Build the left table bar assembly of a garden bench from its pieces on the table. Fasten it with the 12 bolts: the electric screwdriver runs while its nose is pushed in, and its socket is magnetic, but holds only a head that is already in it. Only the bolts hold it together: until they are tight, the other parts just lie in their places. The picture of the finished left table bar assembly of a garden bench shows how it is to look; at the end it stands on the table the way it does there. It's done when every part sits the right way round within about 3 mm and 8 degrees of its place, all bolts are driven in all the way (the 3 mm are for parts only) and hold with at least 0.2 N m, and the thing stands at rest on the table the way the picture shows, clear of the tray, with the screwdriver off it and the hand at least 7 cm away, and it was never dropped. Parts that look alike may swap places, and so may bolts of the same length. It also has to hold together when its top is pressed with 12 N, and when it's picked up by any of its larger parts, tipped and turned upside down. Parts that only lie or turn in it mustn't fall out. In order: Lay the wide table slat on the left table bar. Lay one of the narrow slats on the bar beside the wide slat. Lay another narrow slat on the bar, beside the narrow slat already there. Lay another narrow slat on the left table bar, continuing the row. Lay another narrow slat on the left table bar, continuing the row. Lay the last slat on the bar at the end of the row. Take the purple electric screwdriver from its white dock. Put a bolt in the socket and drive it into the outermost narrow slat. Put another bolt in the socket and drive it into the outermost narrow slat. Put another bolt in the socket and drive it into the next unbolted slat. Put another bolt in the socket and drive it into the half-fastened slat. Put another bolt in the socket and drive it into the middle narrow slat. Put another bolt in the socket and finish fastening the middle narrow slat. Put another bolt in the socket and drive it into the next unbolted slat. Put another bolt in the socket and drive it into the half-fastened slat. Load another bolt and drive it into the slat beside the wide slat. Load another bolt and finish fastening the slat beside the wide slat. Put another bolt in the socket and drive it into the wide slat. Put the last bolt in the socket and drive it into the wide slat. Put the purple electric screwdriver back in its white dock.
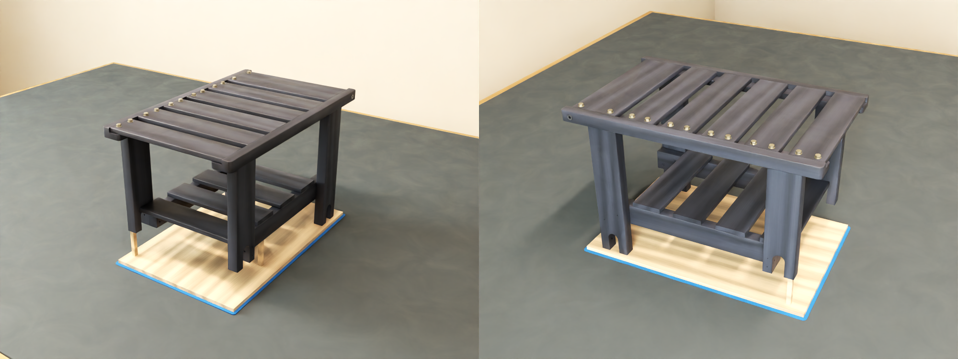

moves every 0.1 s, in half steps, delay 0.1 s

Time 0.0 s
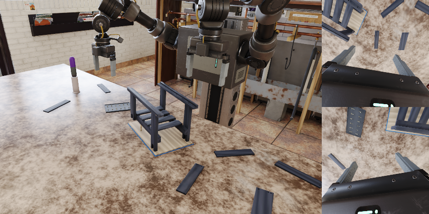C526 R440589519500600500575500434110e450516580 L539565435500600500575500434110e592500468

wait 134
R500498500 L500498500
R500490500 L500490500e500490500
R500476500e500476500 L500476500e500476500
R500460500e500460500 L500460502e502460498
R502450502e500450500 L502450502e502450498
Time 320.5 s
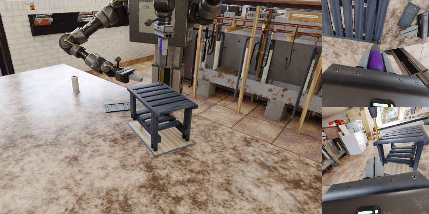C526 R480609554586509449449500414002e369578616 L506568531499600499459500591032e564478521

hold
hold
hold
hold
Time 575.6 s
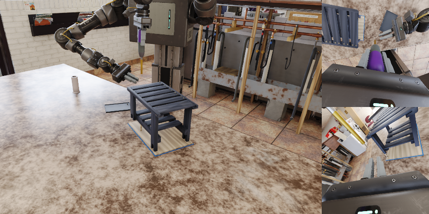C526 R473613558582529451443550435010e363569616 L481560551496600499459500591033e539470531

R488526508574526491500 L563466425e586486491
R492524506572528493500 L567466417
R492524506572532493500e502474468 L569472415
R490524508570536493500 L567476413
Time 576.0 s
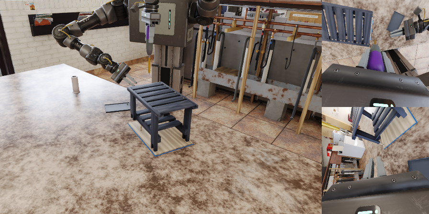C526 R471618559576547455439576478010e362564613 L493554535496600499459499591033e556468528

R488524506568540493500 L569484411
R490524506566542495500e510472456 L569488411
R492524506566544495500 L571494411
R492524506564548497500 L571498411
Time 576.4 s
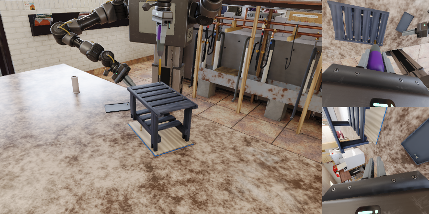C526 R469623560566563460445577531010e364559605 L507552517496600499459499591033e571470527

R490524506562550499500 L569504413e544512496
R490522504560552499500 L567508413
R488522504556554501500 L565510413
R488524506554558503500 L565512413
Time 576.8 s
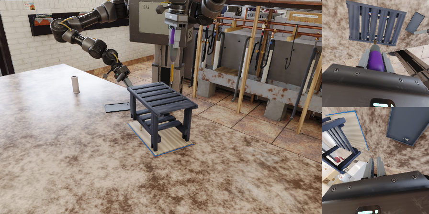C526 R466628561555577468466556575010e368554595 L520554499496600499459499591033e579473525

R490522506552560504500e543464434 L563520417
R490522506550562504500 L559526423
R490520506548564506500 L545530442
R490522508544566508500e555472439 L524532468
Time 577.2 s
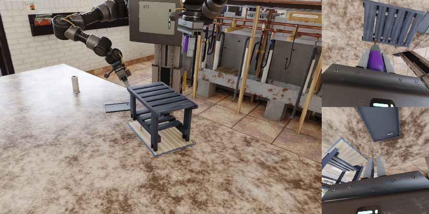C526 R465632562543587475497529596010e374549586 L530558485496600499459499591033e582477523

R490522506540566508500 L508522490
R490524508538570510500 L500512500
R490524508536570512500e565486447 L498504502
R490524506534572514500 Le496500504
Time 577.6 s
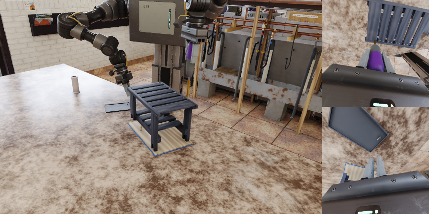C526 R462637563526595485545502589010e388545572 L532563482496600499459500591033e583481521

R490526506530572516500 L500500502
R492526506526572518500 L500498502
R492530508522570520500
R492528506520568520500 L500500502
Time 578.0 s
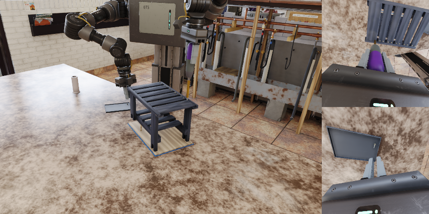C526 R461642564509599495582496557010e400545565 L532563482496600498459500591033e583480522

R494526504514554516500 L500500500
R496522504508534510500 L500502500
R498514502502516506500 L500502500
L500502502
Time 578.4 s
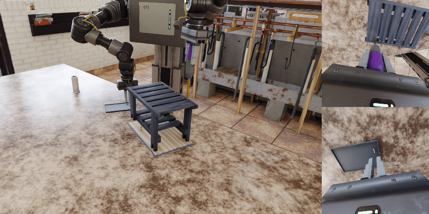C526 R460647565500600500595500533010e406549563 L533564482496600499459500591033e583481521

L500504502
L502504502
L500504502
hold
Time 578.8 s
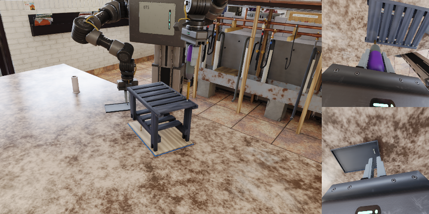C526 R460647565499600500595501532010e407549563 L533565482496600498459500591033e583482521

hold
hold
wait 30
R498504504502502494500e486498506 L500500500
R496512506504504486500 L500504500
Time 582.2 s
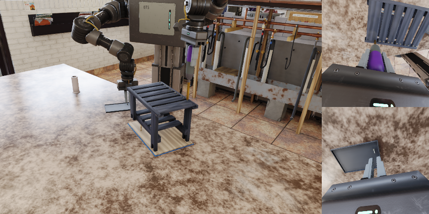C526 R460647565500600500595500532010e406549563 L533565482496600498459500591033e583482521

R494518510506506478500 L500506500
R494520512508508476500 L498508502
R494518510506508480500 L498510500
R498514504504504488500 L498512500
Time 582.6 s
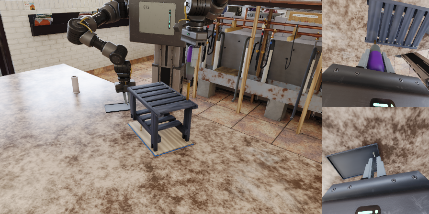C526 R459650567513599504595486528010e395553570 L532566482497600498459500591033e583482521

R502510500
R502508498 L500510500
R500506500
R498506500 L500510500
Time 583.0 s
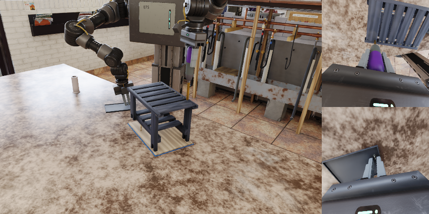C526 R459652567517598505595482527010e393554571 L532566482497600498459500591033e583482520

R496504498500500502500
R496504498500500504500
R496502498498500506500
R496502498498500508500
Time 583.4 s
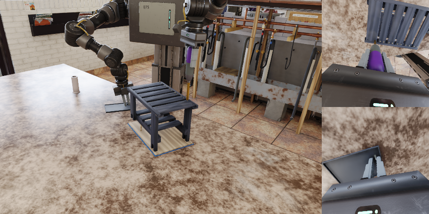C526 R458653567515599505595484527009e394555571 L532566482497600498459501591033e583482520

R494502498496500512500
R494502496496500516500
R496504498496500516500
R498504498496500516500
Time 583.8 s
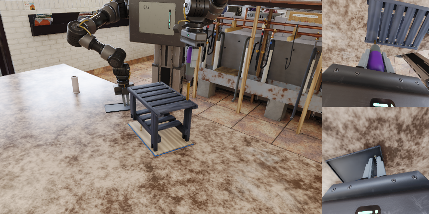C526 R457653567507600502596493527010e400554567 L532567482497600498459501591033e583482520

R500504500496500512500
hold
hold
hold
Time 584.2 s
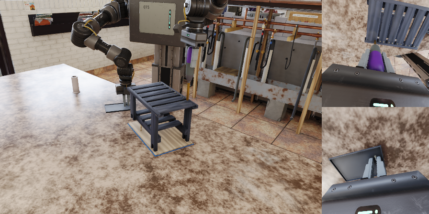C526 R457654567500600500596500527010e404554565 L533567482496600498459500591033e583482520

R500502500500500500490
hold
hold
hold
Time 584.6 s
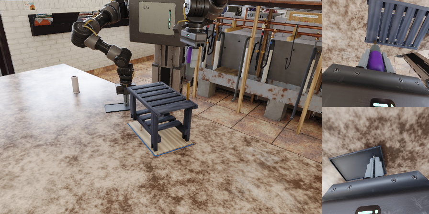C526 R457654567500600500596500527002e404554565 L532567482497600498459500591033e583482520

hold
hold
hold
hold
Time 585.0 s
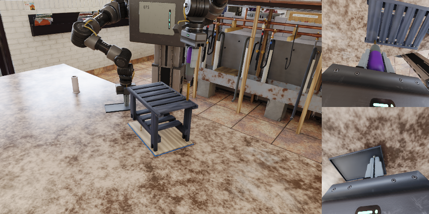C526 R457654567500600500596500527002e404554565 L532567482497600498459500591033e583482520

hold
hold
hold
hold
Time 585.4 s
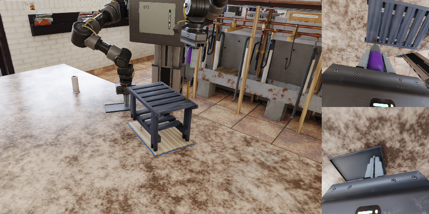C526 R457654567500600500596500527002e404554565 L532567482497600498459500591033e583482520

hold
hold
hold
hold
